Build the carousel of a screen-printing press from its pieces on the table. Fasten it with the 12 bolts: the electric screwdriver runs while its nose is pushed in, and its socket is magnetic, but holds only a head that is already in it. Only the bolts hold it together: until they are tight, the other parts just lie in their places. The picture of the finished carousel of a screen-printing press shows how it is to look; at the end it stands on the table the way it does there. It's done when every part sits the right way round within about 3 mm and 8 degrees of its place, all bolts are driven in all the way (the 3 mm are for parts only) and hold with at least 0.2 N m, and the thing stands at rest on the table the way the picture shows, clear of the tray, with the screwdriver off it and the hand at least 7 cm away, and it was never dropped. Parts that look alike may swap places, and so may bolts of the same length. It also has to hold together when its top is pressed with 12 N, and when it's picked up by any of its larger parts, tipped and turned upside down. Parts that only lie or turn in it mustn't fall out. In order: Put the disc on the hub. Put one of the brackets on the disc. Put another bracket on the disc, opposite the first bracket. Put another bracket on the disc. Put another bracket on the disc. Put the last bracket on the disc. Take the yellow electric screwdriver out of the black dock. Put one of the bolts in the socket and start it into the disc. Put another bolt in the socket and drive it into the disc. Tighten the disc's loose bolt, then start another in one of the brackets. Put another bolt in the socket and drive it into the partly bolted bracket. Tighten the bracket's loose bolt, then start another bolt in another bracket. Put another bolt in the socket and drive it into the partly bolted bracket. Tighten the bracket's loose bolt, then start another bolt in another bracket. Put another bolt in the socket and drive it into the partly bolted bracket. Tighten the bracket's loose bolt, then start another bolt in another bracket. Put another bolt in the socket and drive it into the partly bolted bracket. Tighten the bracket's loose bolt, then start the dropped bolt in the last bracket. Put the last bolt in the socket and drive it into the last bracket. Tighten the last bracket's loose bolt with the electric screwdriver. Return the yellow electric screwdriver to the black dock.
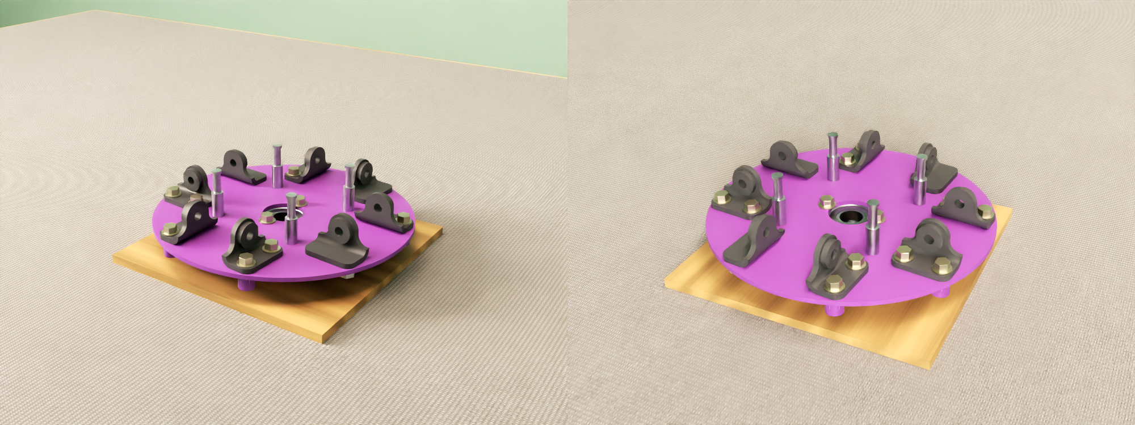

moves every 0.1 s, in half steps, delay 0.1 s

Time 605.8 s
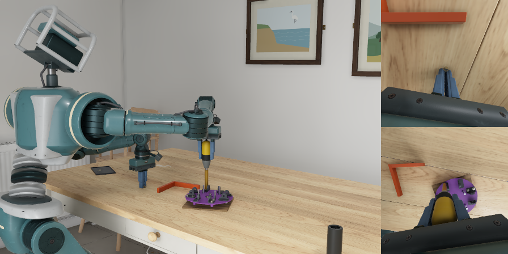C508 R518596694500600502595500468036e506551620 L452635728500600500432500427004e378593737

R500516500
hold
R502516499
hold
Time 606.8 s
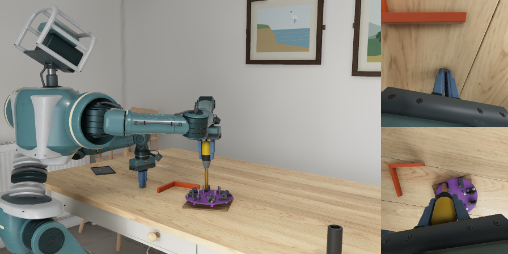C508 R518596694500600502595500468036e506553620 L452635728500600500432500427004e378594737

hold
hold
hold
hold
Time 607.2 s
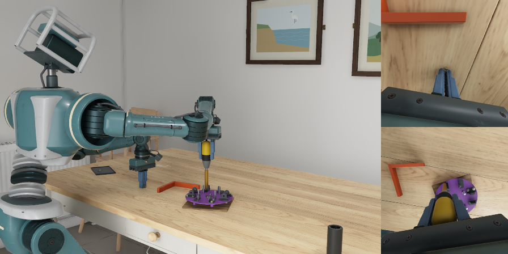C508 R518596694500600502595500468036e506554620 L452635728500600500432500427004e378594737

hold
hold
hold
hold
hold
R500516500
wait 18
R500508500 L500488500
R500496500 L500472500
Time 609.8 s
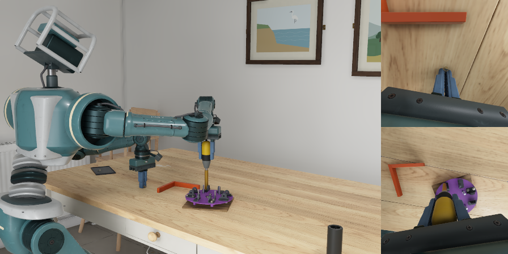C508 R518596694501600502595500468036e506554620 L452634728500600500432500427004e378594737

R500482500 L502464499493502496500
R498470501 L503466497483504492500
R490444503 L505476495468508482500
R479426508e498462515 L508486491452514472500
